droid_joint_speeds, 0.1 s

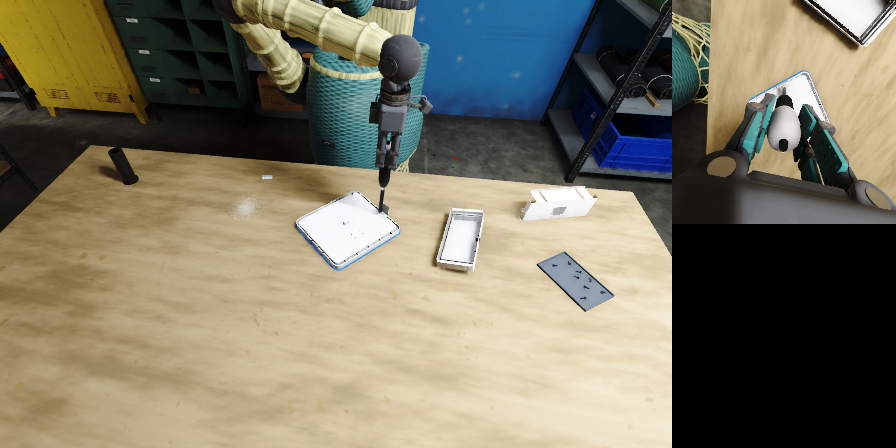R joints 140 -7 83 85 -39 -85 -29, 465 348 222, -1 -2 -100, 91 41 -2, 33. Torso joints 302. Base. Camera 1134 634 750, -57 -37 -73, -54 84 -1

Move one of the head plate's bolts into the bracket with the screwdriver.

[0.01, 0.00, 0.01, 0.01, 0.01, 0.01, 0.01, 1.00, 0.000, 0.000, 0.000, 0.00]
